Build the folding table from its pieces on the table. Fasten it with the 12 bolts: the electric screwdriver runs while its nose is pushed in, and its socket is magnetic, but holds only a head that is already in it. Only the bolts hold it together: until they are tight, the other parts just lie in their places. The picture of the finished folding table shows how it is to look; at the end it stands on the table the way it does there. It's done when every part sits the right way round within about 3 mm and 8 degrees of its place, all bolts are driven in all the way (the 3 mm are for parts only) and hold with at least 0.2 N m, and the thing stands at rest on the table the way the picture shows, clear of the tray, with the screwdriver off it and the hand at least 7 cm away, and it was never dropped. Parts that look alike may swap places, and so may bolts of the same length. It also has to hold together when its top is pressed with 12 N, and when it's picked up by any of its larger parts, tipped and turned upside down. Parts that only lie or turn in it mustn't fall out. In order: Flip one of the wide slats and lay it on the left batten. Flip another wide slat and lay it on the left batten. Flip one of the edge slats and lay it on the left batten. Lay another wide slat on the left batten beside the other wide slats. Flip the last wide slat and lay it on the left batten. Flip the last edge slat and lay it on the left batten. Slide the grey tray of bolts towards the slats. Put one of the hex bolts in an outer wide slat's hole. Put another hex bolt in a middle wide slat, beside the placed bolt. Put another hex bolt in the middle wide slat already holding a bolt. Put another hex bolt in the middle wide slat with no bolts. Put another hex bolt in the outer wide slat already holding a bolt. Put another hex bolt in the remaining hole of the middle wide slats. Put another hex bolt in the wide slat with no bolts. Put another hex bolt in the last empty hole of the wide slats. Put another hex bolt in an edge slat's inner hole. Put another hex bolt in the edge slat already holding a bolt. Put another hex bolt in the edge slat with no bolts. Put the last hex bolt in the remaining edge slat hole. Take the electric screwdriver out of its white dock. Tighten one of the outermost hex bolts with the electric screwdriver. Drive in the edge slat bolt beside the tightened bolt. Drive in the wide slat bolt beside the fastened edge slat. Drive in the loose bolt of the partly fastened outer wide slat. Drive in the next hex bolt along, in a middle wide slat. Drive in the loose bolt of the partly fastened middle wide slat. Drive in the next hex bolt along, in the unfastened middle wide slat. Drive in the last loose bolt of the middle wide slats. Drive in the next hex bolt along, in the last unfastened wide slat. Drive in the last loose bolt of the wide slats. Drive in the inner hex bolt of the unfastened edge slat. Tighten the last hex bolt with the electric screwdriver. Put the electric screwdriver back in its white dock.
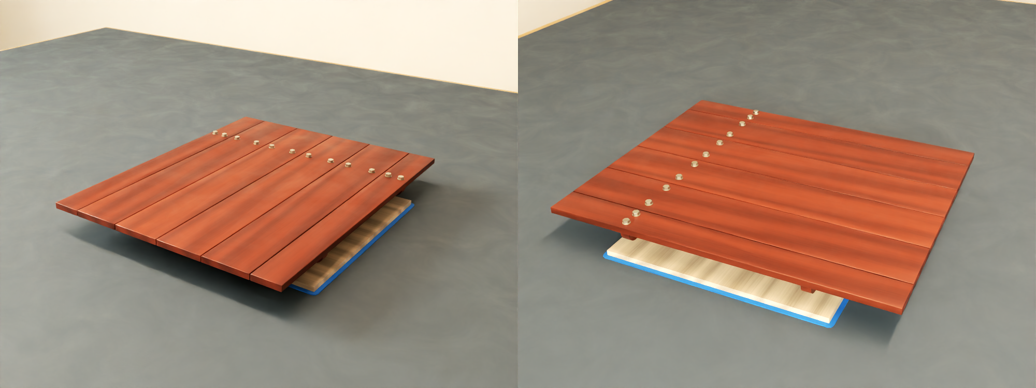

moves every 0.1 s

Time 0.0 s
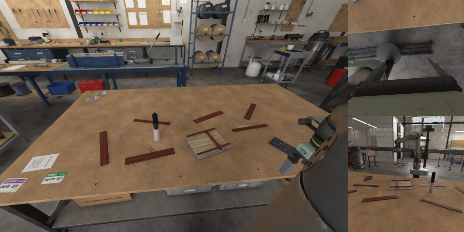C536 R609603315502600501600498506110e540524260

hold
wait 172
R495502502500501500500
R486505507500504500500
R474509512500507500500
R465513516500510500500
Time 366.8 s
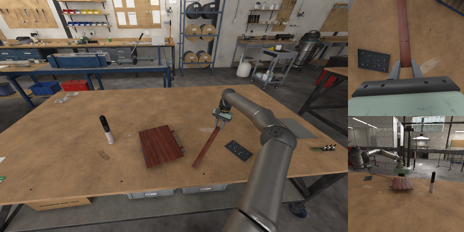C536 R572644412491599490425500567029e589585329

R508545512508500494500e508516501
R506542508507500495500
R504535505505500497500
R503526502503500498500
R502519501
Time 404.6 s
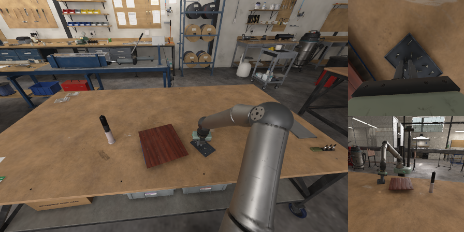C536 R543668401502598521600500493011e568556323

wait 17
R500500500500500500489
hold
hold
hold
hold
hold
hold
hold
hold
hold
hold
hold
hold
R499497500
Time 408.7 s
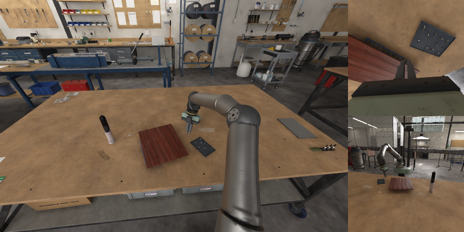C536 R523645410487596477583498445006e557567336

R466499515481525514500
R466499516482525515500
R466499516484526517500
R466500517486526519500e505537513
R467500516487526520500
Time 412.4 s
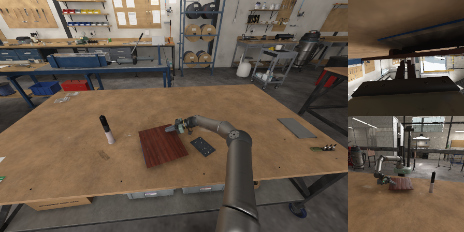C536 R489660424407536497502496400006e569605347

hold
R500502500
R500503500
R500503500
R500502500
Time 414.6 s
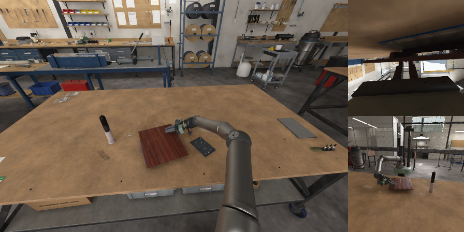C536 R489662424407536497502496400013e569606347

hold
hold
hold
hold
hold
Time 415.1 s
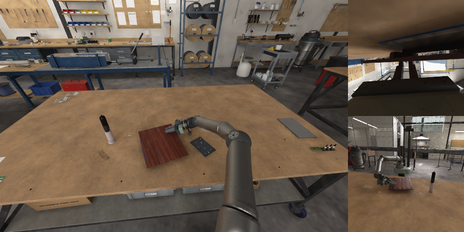C536 R489662424407536497502496400013e569606347

hold
hold
hold
hold
hold
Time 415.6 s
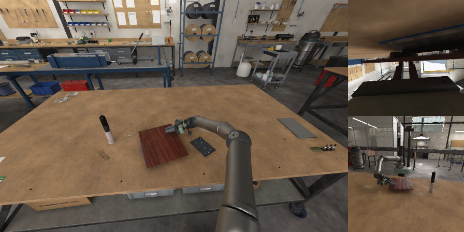C536 R489662424407536497502496400013e569606347

hold
hold
hold
hold
hold
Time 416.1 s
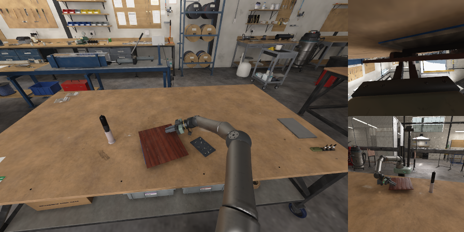C536 R489662424407536497502496400013e569606347

hold
hold
hold
hold
hold
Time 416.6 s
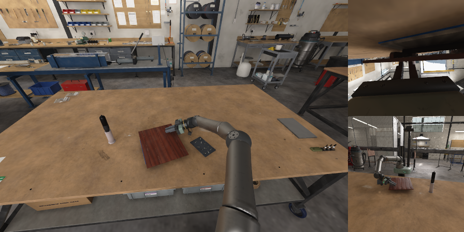C536 R489662424407536497502496400013e569606347

hold
hold
hold
hold
hold
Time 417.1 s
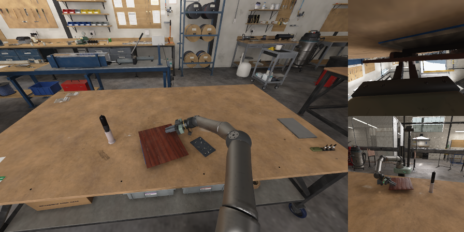C536 R489662424407536497502496400013e569606347

hold
hold
hold
hold
hold
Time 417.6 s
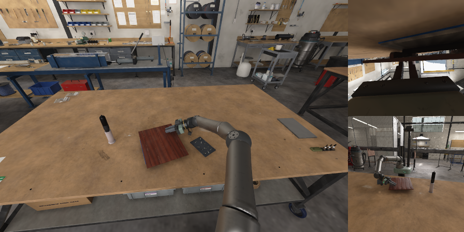C536 R489662424407536497502496400013e569606347

hold
hold
hold
hold
hold
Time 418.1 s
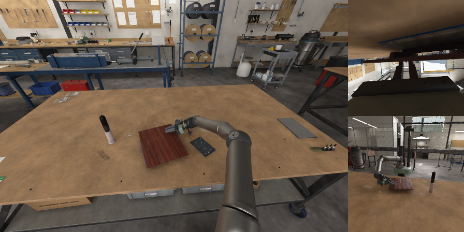C536 R489662424407536497502496400013e569606347

hold
hold
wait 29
R500498500
R500488500
R503480499500497497500
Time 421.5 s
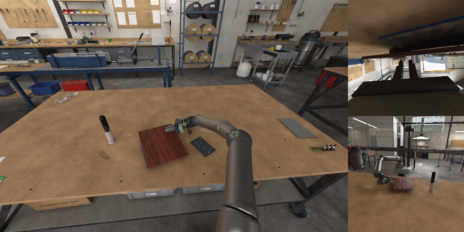C536 R489658424407537496503496400013e569605347

R513479495501489489500
R521483492503481482497
R525490490505477478506
R527497489506475476500
R527500489508475477500
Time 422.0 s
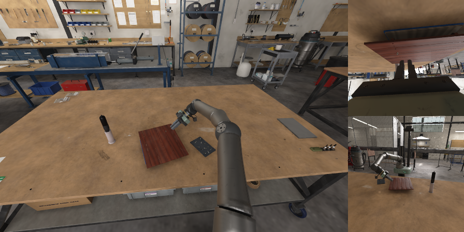C536 R501650421433568471538498408009e556595349

R526500489511475478500
R527500489513474479500e486480497
R527500489514473481500
R528500489515472483500
R529500488516471486500
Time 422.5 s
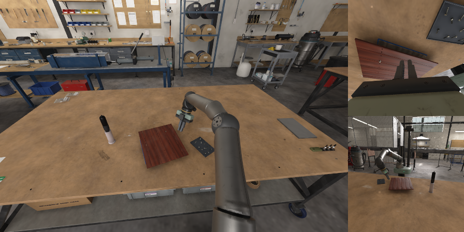C536 R512649416474591469574498433009e549583346

R531500488517469489500
R532500489517467492500
R531500489516465494500e520467475
R531500489515463497500
R532500488513461500500
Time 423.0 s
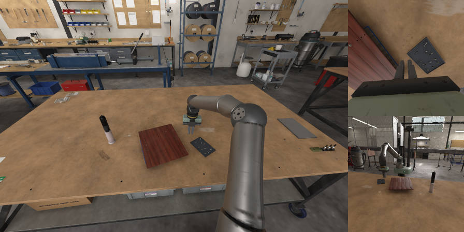C536 R529648409500600495600499498009e559563333

R531500487511461501500
R531500487509460503500e537490473
R530500487508459504500
R531500488506458505500
R529501489505458505500e543512480
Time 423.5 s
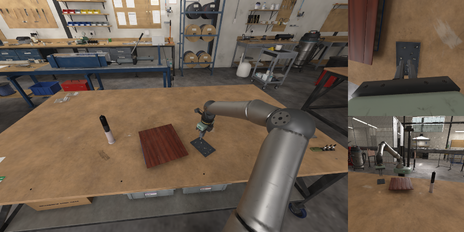C536 R545648401492599509572500569009e579558319

R530507489504460505500
R527514490503463505500
R520524493502472504500
R513531495501482503500e522528502
R506530497500491502500
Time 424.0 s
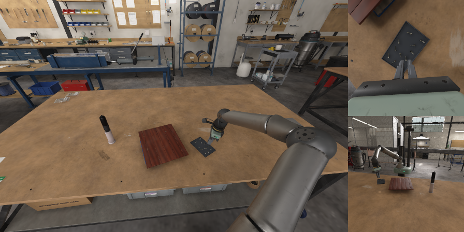C536 R557660396480598506527500596009e597572314

R502525499500497501500
R500516500500499500500
R500508500
R500504500
R500503500
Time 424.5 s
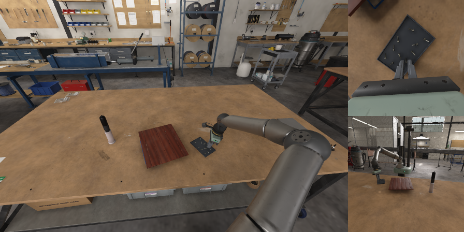C536 R557666396480598505526500597009e598576316

R500502500
R500502500
R500503500
R500504500
R500503500
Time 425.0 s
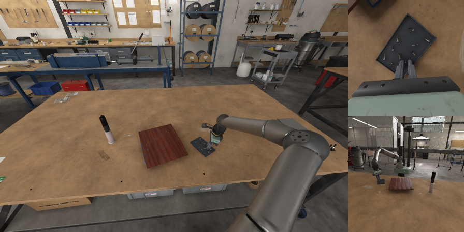C536 R557668396480598505526500597009e598577316

R501503500
hold
hold
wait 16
R500501500500500500491
hold
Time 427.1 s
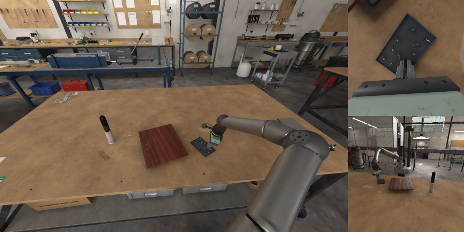C536 R557668396480598506526500597006e599577317

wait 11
R500500500
R500491500
R499478500500500499500
R496465501500498497500
R490458504499496495500e485480499
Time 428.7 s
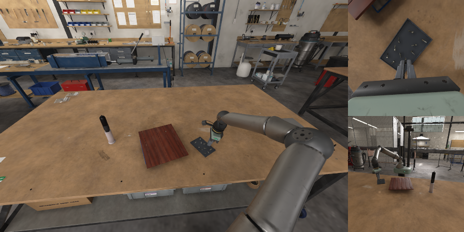C536 R556659396482598505524499597006e596572315

R481463508498493490500
R472472511497490485500
R466484513498489482500
R464492513499488481500
R463497513500487480500
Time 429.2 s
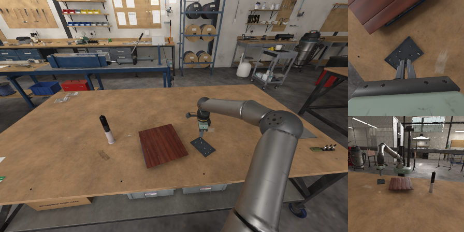C536 R539646402508600501506499600006e576564325

R463498514501486480500e452502526
R463498514502487480500
R463499513503487480500
R461498513504486480500
R461498515505486480500e451511516
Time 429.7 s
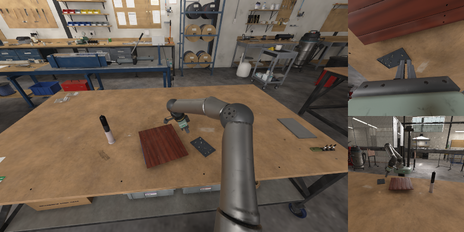C536 R517646408544589511480497598006e548566337

R461499515506487480500
R461499514507487480500
R460498514508486481500
R460499513509486481500
R459500513511485482500e457518502
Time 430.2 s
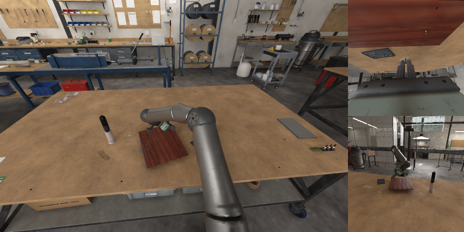C536 R495647415567565536454497589006e521573342

R458502513511485482500
R464509511511487484500
R469517509510489487500
R481522506507493492500
R491523503503496496500
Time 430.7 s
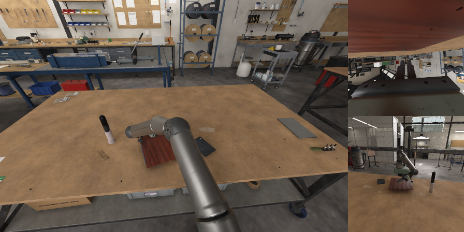C536 R477654419570538561436497576006e502585342

R498516501
R500509500
R501505500
R501503500
R501502500
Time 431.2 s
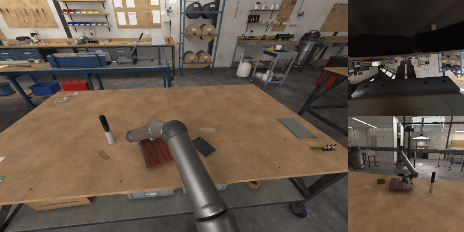C536 R477659420570536562434497575006e501588343

hold
hold
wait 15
R499501499
hold
R499501500501500500500
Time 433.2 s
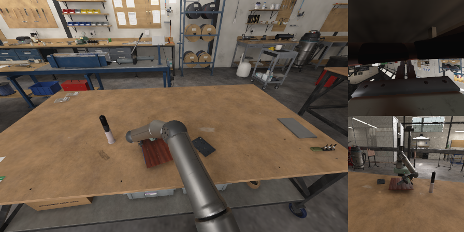C536 R477660419570536562434497575006e501589343

R500502500
hold
R500502500e503503503
R500503500
hold
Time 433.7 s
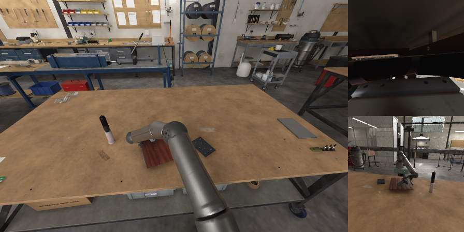C536 R477662419570536562435496576006e501590343

R500502500
hold
hold
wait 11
R500500500500500500514
R500500500500500500507
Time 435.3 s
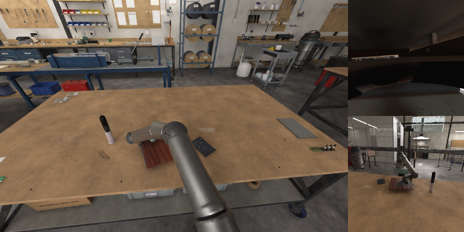C536 R477662419570536562434496575020e501591343

hold
hold
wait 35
R500496500
R501486500499500501500
R506479499497498503500
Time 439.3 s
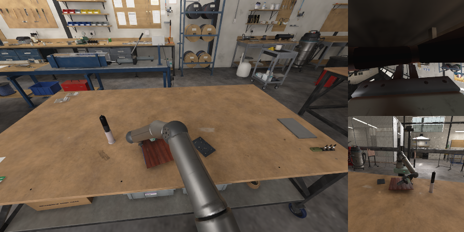C536 R477659419569537562434496575013e502588343

R518480497492495508500
R529485494488493512500
R534491492486491515500e559458491
R535496492484490515500
R537499492482490514500
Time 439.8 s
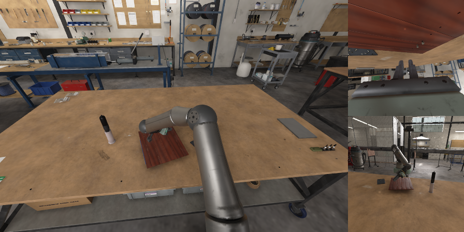C536 R492651416550563560425497566013e527567339

R537500492482490514500
R538501492481490514500e559486486
R538501492481489513500
R537501492480489512500
R537501492480490511500e550511492
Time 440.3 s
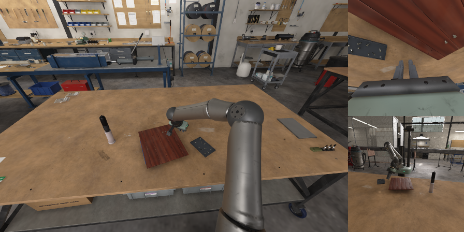C536 R514649412521590539414498550013e557560331

R538501491479490510500
R539501491479490510500
R538501491478489509500
R538504491478489508500
R536510491479490507500
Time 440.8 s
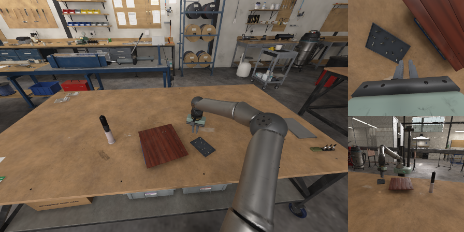C536 R536649408500600503406499533013e577572331

R532517492481491505500e512534513
R523526494486493503500
R514530496492496501500
R507528497496498500500
R503523499
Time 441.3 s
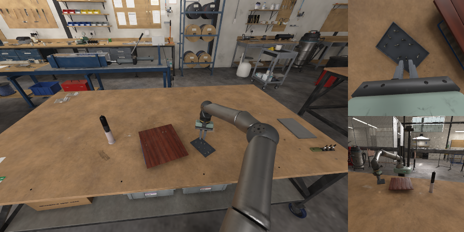C536 R548662406495598480403500522013e581587336

R500514500
R499507501500500500500
R499504501
R500503501
R500502500
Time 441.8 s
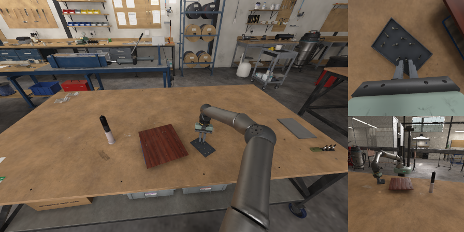C536 R548666406495598480403500522013e581590337

R500503500
R500503500
R500503500
R500503500
R500503500
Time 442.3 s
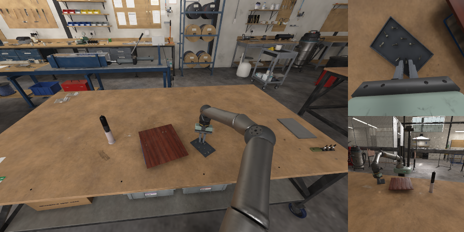C536 R548668406495598480403500522013e581590338

hold
hold
hold
hold
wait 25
R500501500500500500487
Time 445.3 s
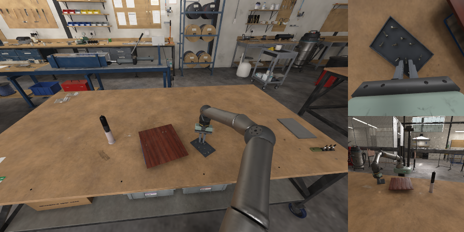C536 R547668406495598480403500522013e581590338

hold
hold
R500501500
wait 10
R500499500
R499489500
R498477500
R496465501503501499500e499482493
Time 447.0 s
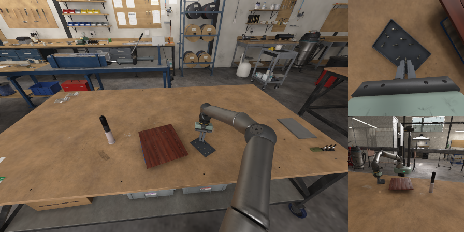C536 R547663406495598480403500522006e580588337

R491460502506503499500
R481464503510506498500
R471472506515508496500
R465484508518509495500
R463492509520509494500
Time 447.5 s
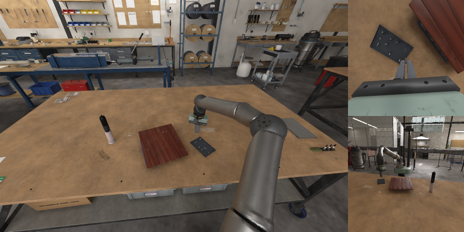C536 R537647407499600499405499532006e576571331

R462497508521510492500e475474495
R461497507521510492500
R462498507520510491500
R462497506519510491500
R462497506518510490500
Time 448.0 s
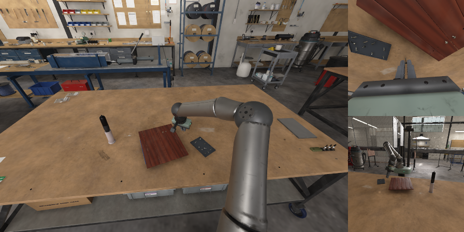C536 R513646410519590538413498550006e557559330

R462497507518510489500e449498509
R461498507518510488500
R461499507518510488500
R461499507517510488500
R462500506516510487500e445527514
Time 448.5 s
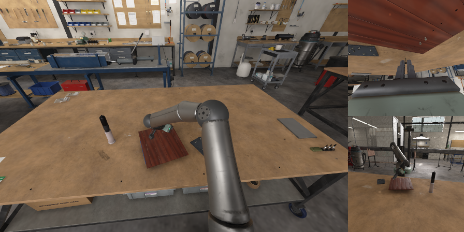C536 R492647414543570557422496563006e527563336

R463501505515509486500
R464504504514509486500
R468512504513508488500
R476520504510506490500
R487523503506503494500
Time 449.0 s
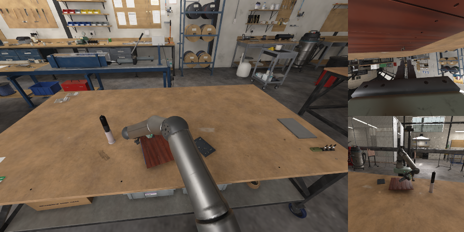C536 R473652416566541562433495574006e499583340

R494521501502501497500e489524504
R499514501
R500508500
R501503500
R501503499
